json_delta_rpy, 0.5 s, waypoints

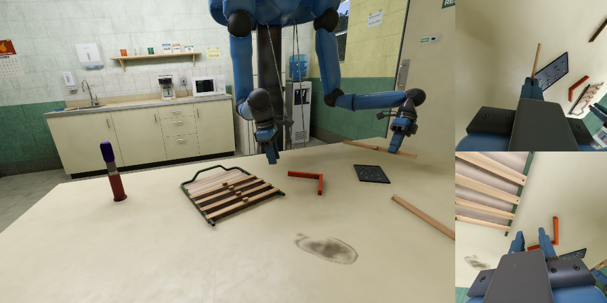R 446 -210 107, 4 21 -98, -78 61 10, 32. L 463 298 72, 19 -45 -87, 34 -80 49, 3. Base. Camera 1150 -503 412, -93 16 -33, 20 98 -8

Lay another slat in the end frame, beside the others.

{"right": {"position": {"x": 14.1, "y": 110.2, "z": 17.1}, "rotation": {"roll": 6.1, "pitch": -4.3, "yaw": 19.1}}, "left": {"position": {"x": 41.5, "y": -111.8, "z": 18.4}, "rotation": {"roll": -19.0, "pitch": -7.6, "yaw": -3.5}, "grip": 0.00}, "base": {"forward": -0.1, "left": 0.1, "turn_left": 0.0}}
